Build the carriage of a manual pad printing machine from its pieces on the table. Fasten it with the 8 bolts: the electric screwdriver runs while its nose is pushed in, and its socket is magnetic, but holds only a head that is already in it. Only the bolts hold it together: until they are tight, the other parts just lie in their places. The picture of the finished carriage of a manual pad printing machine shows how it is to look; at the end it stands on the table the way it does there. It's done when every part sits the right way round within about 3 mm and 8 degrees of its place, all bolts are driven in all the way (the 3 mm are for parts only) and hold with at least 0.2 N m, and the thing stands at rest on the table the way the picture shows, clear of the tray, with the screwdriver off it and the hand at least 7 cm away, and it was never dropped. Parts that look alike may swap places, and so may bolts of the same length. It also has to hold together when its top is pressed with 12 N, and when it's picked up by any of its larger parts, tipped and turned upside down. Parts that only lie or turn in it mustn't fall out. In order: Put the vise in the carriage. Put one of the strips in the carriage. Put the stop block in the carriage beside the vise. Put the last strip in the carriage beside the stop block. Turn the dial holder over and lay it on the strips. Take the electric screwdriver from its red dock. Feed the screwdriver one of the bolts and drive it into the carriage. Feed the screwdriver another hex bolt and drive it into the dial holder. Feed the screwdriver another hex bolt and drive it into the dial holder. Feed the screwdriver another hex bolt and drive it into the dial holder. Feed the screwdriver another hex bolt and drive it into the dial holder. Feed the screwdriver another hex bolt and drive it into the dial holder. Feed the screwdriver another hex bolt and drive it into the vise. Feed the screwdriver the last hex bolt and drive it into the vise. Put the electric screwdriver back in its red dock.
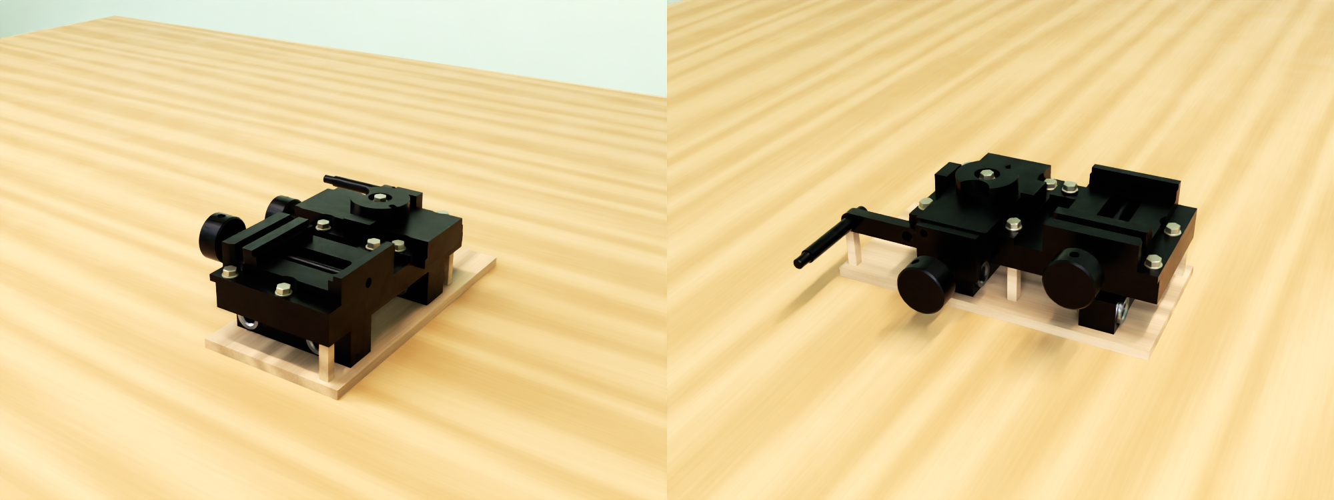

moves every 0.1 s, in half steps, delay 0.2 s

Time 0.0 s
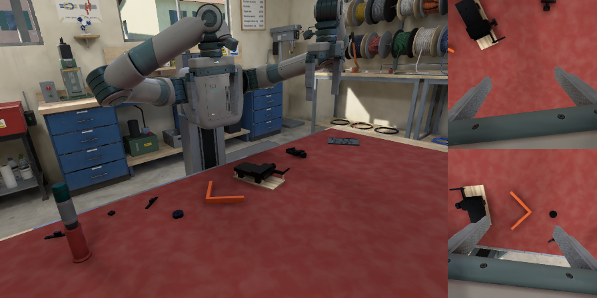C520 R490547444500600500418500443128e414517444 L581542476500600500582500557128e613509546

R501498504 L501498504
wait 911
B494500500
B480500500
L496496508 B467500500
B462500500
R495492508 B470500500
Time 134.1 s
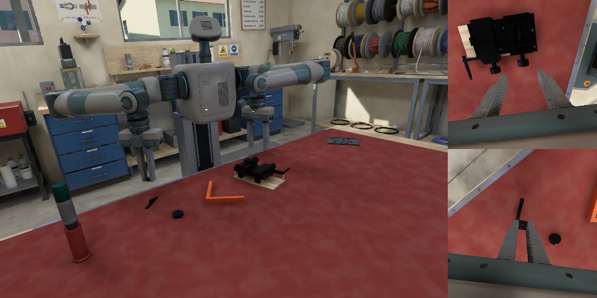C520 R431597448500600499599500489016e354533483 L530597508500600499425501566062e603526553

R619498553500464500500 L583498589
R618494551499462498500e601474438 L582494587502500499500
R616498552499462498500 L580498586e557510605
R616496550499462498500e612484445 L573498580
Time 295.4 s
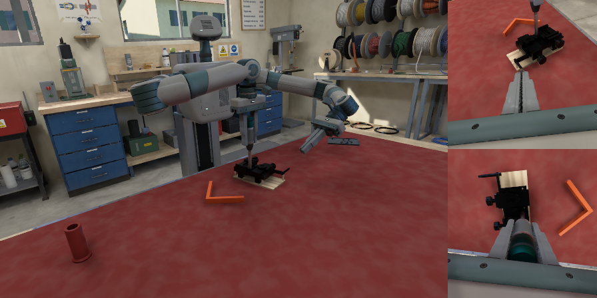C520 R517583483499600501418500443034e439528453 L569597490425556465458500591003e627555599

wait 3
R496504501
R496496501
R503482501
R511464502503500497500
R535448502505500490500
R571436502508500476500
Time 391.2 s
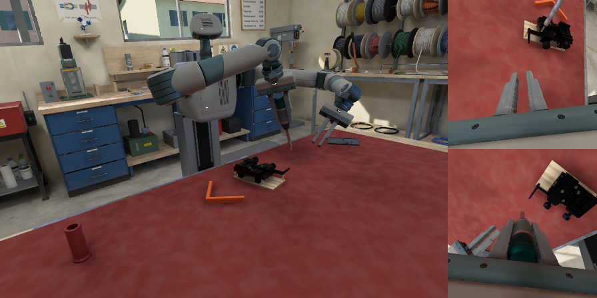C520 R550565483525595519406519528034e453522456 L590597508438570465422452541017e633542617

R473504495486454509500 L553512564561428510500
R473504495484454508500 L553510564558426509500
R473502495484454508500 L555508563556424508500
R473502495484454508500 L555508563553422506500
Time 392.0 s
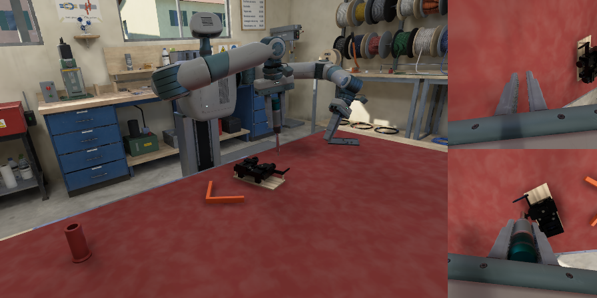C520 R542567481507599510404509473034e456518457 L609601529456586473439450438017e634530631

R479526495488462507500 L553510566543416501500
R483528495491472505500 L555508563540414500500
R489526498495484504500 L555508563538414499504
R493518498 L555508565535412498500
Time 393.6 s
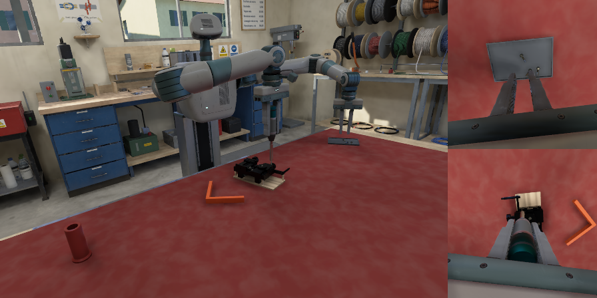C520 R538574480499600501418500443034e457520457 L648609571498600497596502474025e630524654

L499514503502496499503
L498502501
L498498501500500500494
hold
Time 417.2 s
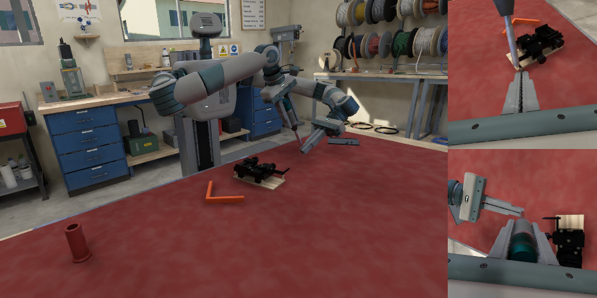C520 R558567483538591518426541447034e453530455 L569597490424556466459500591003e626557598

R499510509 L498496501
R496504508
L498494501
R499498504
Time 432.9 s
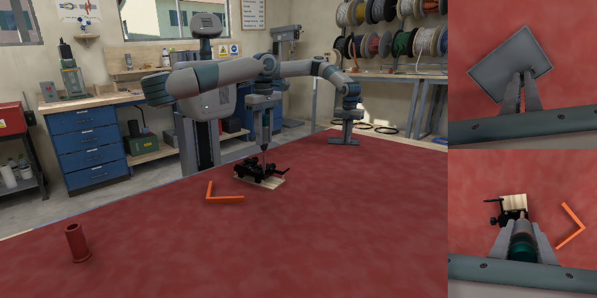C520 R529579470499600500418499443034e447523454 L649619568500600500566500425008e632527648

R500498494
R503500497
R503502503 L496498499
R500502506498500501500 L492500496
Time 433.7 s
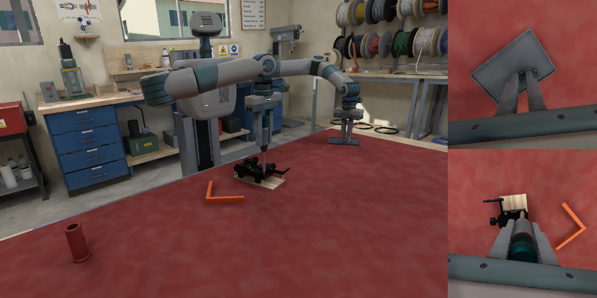C520 R529580470499600501418500443034e447523454 L649620569500600500566500425015e632527649

R498498501
L496498499500500500485
hold
hold
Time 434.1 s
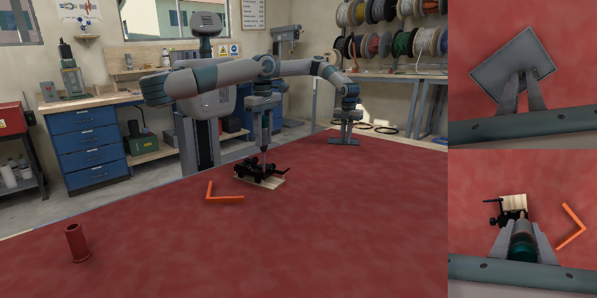C520 R529580470499600500418500443034e446523454 L648620569500600500566500425015e632527649

hold
hold
hold
hold
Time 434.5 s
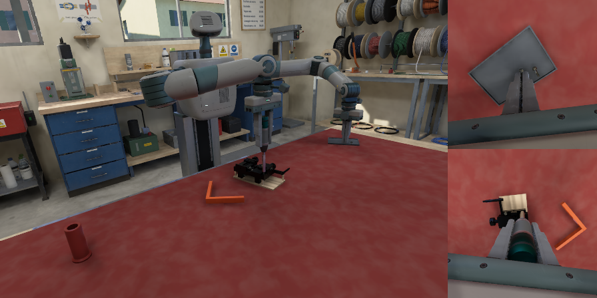C520 R529580470499600501418500443034e446523454 L648620569500600500566500425002e632527648

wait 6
R496498501 L498496501
R496502501 L497484499500502500500
R496508501 L491472493498510501500
R496512501 L477462477493528505500
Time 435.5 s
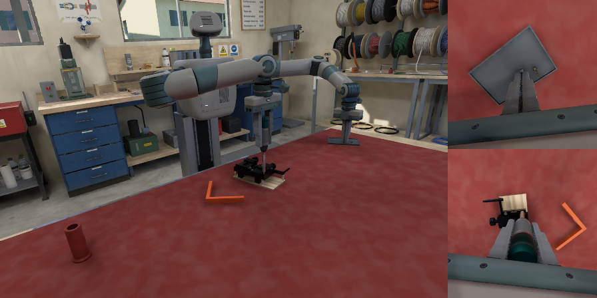C520 R529580470499600501418500443034e446523454 L648620569500600500566500425003e632527648

R496512501 L457460458488550507500
L442468440483570511500
L433476431479582514500
R497508499 L429482426476588515500
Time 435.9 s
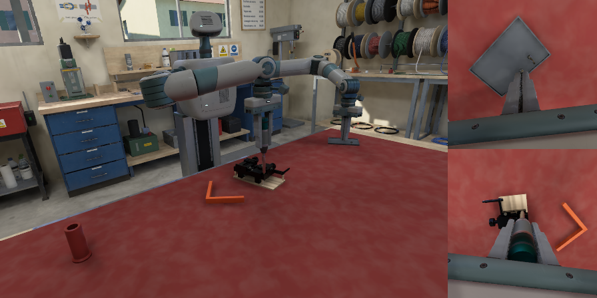C520 R529582470500600500418500443034e446524454 L644615564497600496551498414003e632526648

L427484426474590516500e507502459
L425482427472590512500
R496506501 L423482428470588511500
L422482426467588510500
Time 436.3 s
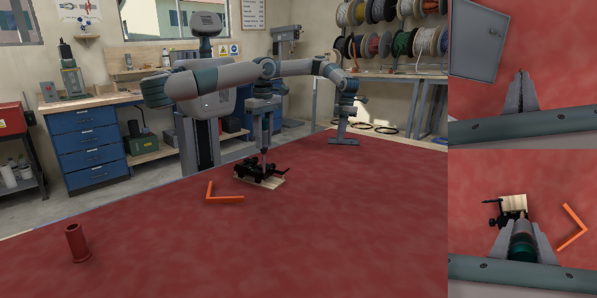C520 R529582470499600501418500443034e446524454 L632612552484598488504489401003e633526644

L424482425465586508500
R498506501 L424482425462586507500
L427482426459584504500
R498506501 L427480426455584504500e501520451
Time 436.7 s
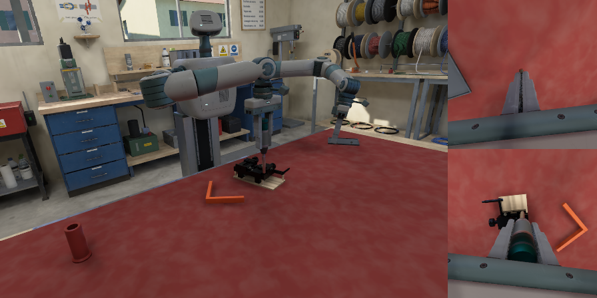C520 R529582470499600501418500443034e446524454 L620610540471594482457470415003e634528636

L426480429452582502500
L425480427449580501500
R497508499 L425482427447578500500
L425482427444576499500
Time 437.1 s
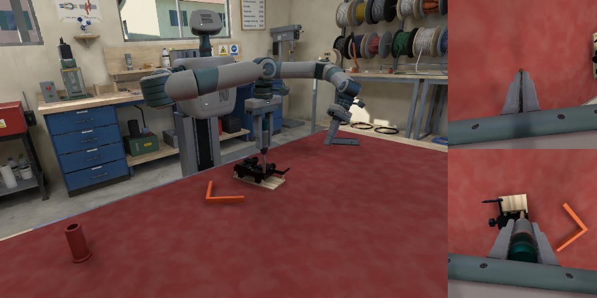C520 R529582470499600500418499443034e446524454 L609607529460589477428454449003e634531629

L426480429442574498500
R496506501 L426480429439572496500
L427478426436570493500
R496506501 L427478426433568492500e490544444
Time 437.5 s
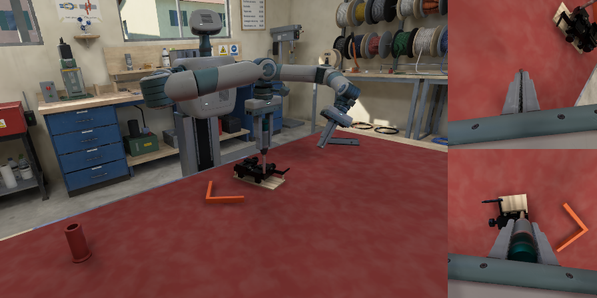C520 R529583470499600501418500443034e446524454 L595604516447579471416446507003e633537621

L427478426432566493500
L425478427432564493500
R498506501 L428478430432562493500
L430480436434558494500
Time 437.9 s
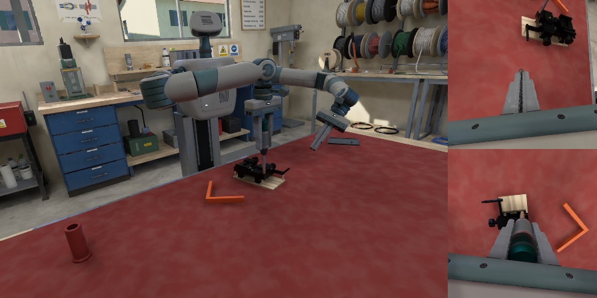C520 R529583470499600501418500443034e446525454 L583601504436569466428462557003e632544612

R496508501 L439484443440550494500
L453486457454538497500
L469490473469526496500
L483494487
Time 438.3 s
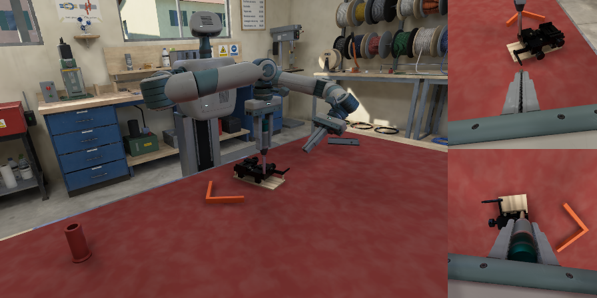C520 R529583470499600501418500443034e446525454 L572598493427558465451491587003e628553603

L492496495
R498506501
hold
hold
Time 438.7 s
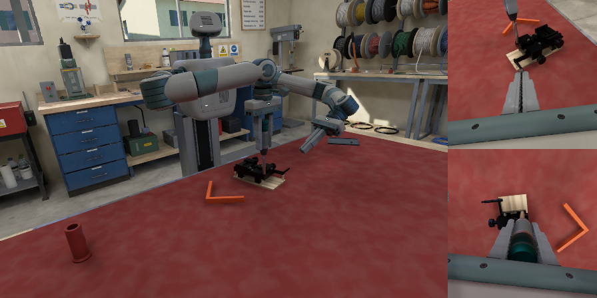C520 R529583470499600500418500443034e446525454 L569597490424556465458500591003e626557599

hold
R496506501
hold
hold
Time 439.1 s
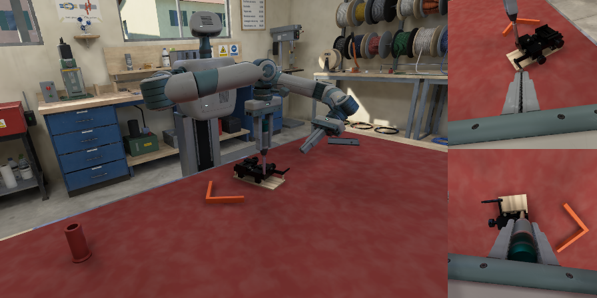C520 R529583470499600501418500443034e446525454 L569597490424556465458500591003e626557599

hold
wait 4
R498500501
R498492501
R498478501
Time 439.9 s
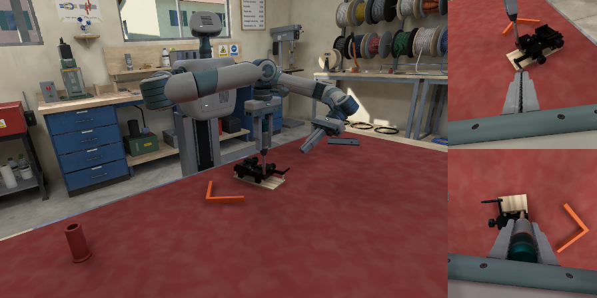C520 R529583470500600501418500443034e446525454 L569597490425556465458500591003e626557599

R501460502502500499500
R520442510505500490500
R546434522510500480500
R572438534513500470500
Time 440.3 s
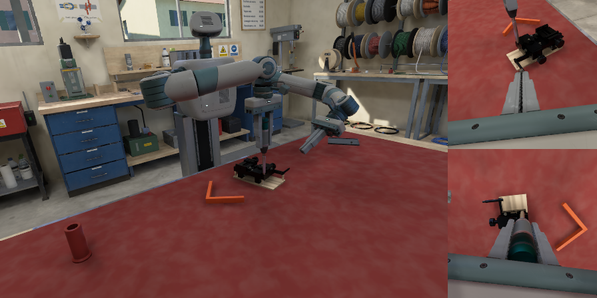C520 R529580470500600501418500443034e446524454 L569597490424556465458500591003e626557599

R586440539517500464500
R594440543517500460500
R591440541519500457500
R582454539516500462500
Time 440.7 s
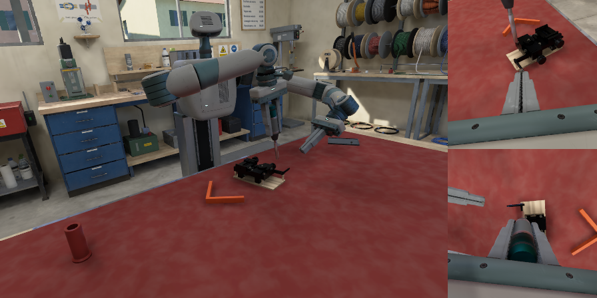C520 R541570475516598509419518444034e448522455 L569597490425556465458500591003e626556599

R570478534513500470500
R552498526508500482500
R533510516505500490500
R513510508
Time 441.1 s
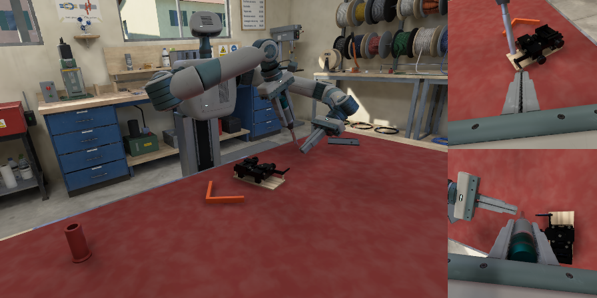C520 R555564481535592517425539446034e451526455 L569597490425556465458500591003e626556599

R503504503
hold
hold
hold
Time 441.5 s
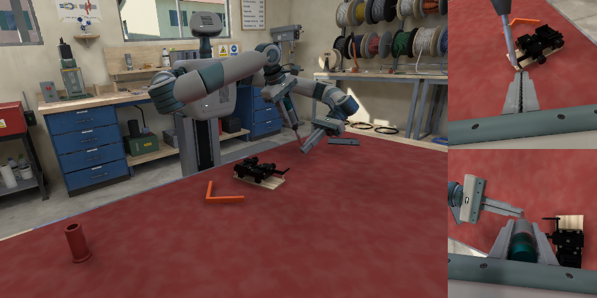C520 R558566482538591518426541447034e452528455 L569597490424556465458500591003e626556599

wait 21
R497496503
R496500506
R493504511
R495510515
R495512517
R499512515
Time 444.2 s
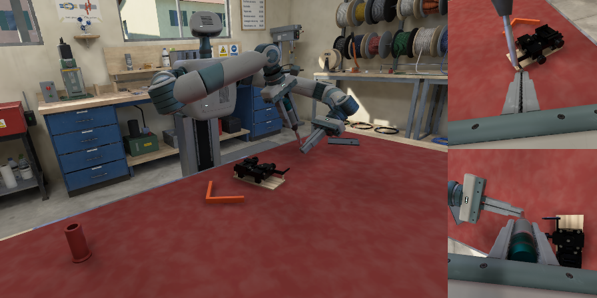C520 R558566483538591518426541447034e452529455 L569597490424556465458500591003e626557599

R500510511 L498496501
R499506509
R496502508 L498496501
R498500507
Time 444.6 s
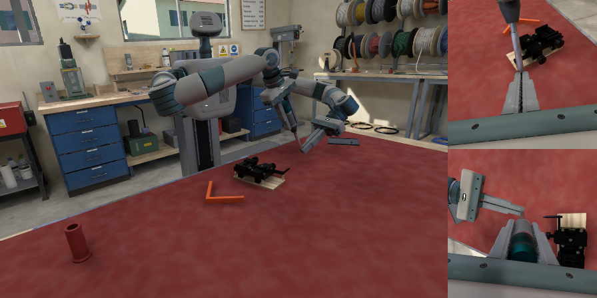C520 R558569485538591518426541447034e453530455 L569597490425556465458500591003e626556599

R501498504
R504498501
R503498497e504498501
R501500496 Le498500494
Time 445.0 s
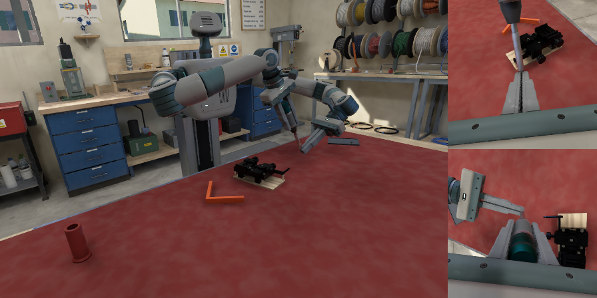C520 R558569486538591518426541447034e453530455 L569597490425556466459500591003e626556599

R496500495
R493500498
R491502503
R494502506
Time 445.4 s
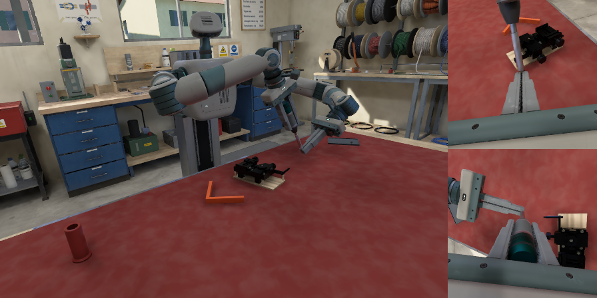C520 R559569485537591519426541447034e453529455 L570597490425556465458500591003e626556599

R496500508501504502500
R502498506511528507500
R506496504524556513500
R504498501534580518500
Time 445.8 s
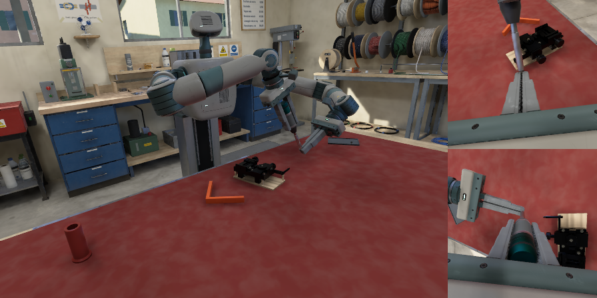C520 R558569485538590518426542447034e451529455 L569598490425556466458500591003e626556599

R502500499541594519500
R500502500543602519500
R498502501544604520500
R499500503542602521500
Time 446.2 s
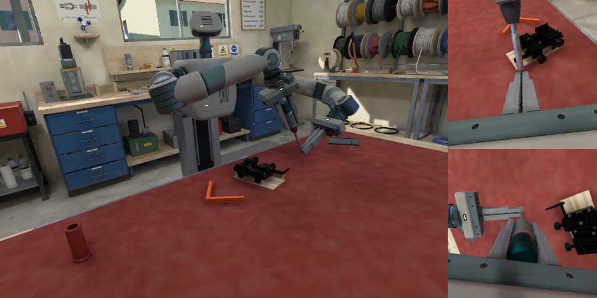C520 R559569485538591518409540486034e453529455 L570597490425556466458500591003e626556599

R501500502539596520500
R501498502528568513500
R501498502515538507500
hold
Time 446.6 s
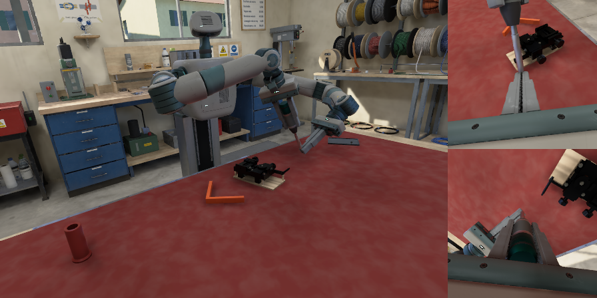C520 R559569485538591518416525548034e453528455 L569597490425556466458500591003e626556599

hold
hold
hold
hold
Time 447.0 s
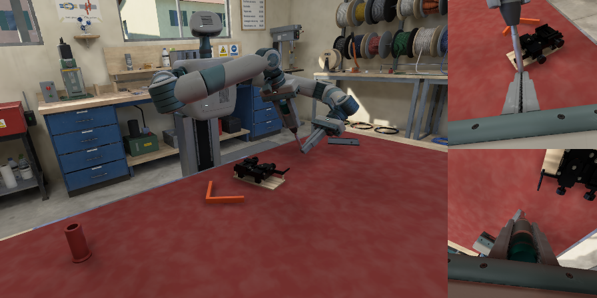C520 R559569485538591518424519563034e453528455 L570597490425556465458500591003e626556599

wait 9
L496498501498500501514
hold
hold
hold
R496492499 L503496503
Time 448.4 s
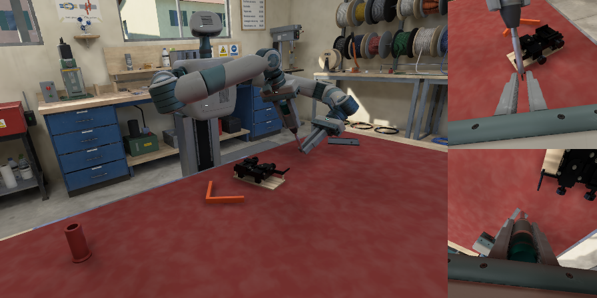C520 R559570485538591518424519563034e453528455 L569597490425555465458500591017e626556599

R491484499 L511488507
R484474497500498500500 L527482516507496502500
R471460498498492501500 L547478530518484502500
R455458499494482502500 L560482542534470505500
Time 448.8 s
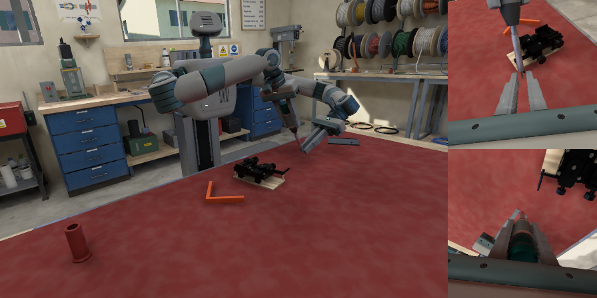C520 R559569485538591518424519562034e453528455 L570596491424555465458500591017e626556599

R443468506489470506500 L563494552550454508500
R435486513486460507500 L563504556560446508500
R434498517486456507500 L561510557567440510500e518442544
R433502516486454507500 L562512559569438509500
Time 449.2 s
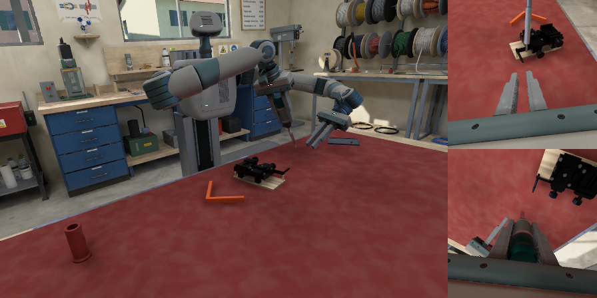C520 R553564485535592519419520555034e449525455 L579594496428559464446485583017e629551606

R434504517486454509500 L562514559567436510500
R432504518484454510500 L562512560567436508500
R434504517484454510500 L562512560565434509500
R434504517486454509500 L562510560563432509500
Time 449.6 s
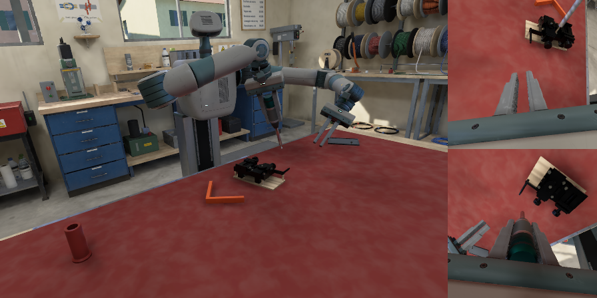C520 R541564488525595519406519527034e446523454 L591597507439571465422453541017e632542614

R433506516486454509500 L562512560560428508500
R433506516486452509500 L562512560558428507500
R433504516484452508500e485490499 L562512560555426506500
R433504516484454510500 L562510560552424503500e502464529
